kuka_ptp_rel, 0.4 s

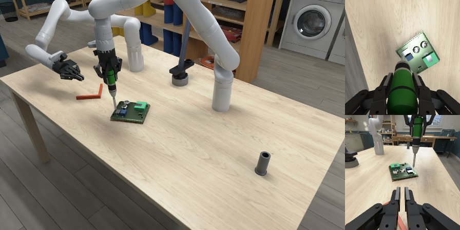R joints -52 79 -54 79 -10 81 121, 490 -291 137, -24 94 -24, 97 25 0, 8. L joints 27 37 -21 70 13 74 47, 486 -12 233, 0 -1 -100, -100 8 0, 39. Camera 1103 898 831, -60 -52 -61, -66 75 0

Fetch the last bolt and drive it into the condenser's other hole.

R: PTP_REL {A1 -0.23, A2 0.03, A3 0.06, A4 -1.36, A5 0.15, A6 1.53, A7 -0.14}
R: GRIP(9.0)
L: PTP_REL {A1 -0.23, A2 0.97, A3 0.27, A4 3.31, A5 0.61, A6 -4.31, A7 -0.46}
L: GRIP(29.7)
